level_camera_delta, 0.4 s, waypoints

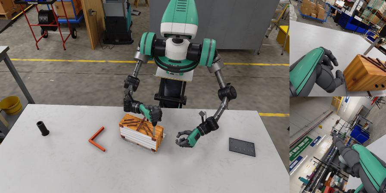R 96 682 639, 97 -22 9, 7 -9 -99, 0, tips 67 95 79, 22 33 72, 5 30 62, -11 29 59, -28 38 70. L 167 934 632, -85 46 23, 29 5 96, 5, tips 18 -33 106, 18 -62 107, 6 -44 74, -10 -40 66, -21 -39 59. Base. Camera 1053, -1 69 73, 100 1 0

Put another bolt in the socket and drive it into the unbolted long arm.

R500502501499500500500t497501500i500501493m500503496r500502497l500501497 L500500500500500500501t500500500i500500500m500500500r500500500l500500500 B500500500
